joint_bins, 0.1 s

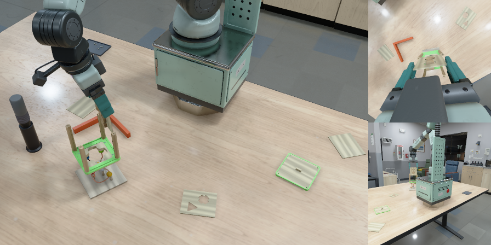R joints 37 35 39 103 -16 63 -143, 424 -72 273, -22 12 -97, 47 88 0, 77. Camera 950 440 893, -63 -34 -70, -48 88 1

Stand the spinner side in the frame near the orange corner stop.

129 128 128 129 128 126 128 183
